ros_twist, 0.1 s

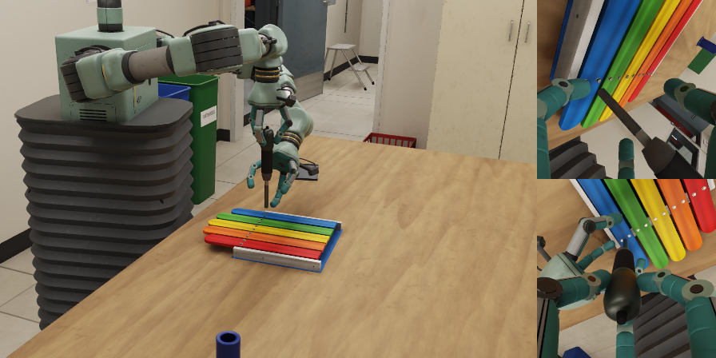R 445 -79 988, 1 -2 -100, -96 -29 0, 28, tips 0 -25 144, 17 10 143, -19 9 144. L 460 -78 848, -21 -78 -59, 76 -51 40, 84, tips 0 50 147, 42 -24 147, -45 -26 147. Base. Camera 624 -1564 1421, -11 94 -34, 99 12 2

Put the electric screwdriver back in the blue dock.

right_twist: {linear: {x: 0.001, y: 0.003, z: 0.003}, angular: {x: 0.00, y: 0.00, z: 0.00}}
right_gripper: {position: 0.013}
right_thumb: {thumb_x: 0.000, thumb_y: 0.000, thumb_z: 0.000}
right_index: {index_x: 0.000, index_y: 0.000, index_z: 0.000}
right_middle: {middle_x: 0.000, middle_y: 0.000, middle_z: 0.000}
left_twist: {linear: {x: 0.010, y: 0.092, z: 0.018}, angular: {x: 0.00, y: 0.00, z: 0.00}}
left_gripper: {position: 0.067}
left_thumb: {thumb_x: 0.000, thumb_y: -0.046, thumb_z: -0.025}
left_index: {index_x: -0.032, index_y: 0.020, index_z: -0.043}
left_middle: {middle_x: 0.031, middle_y: 0.016, middle_z: -0.035}
cmd_vel: {linear: {x: 0.000, y: 0.000}, angular: {z: 0.00}}
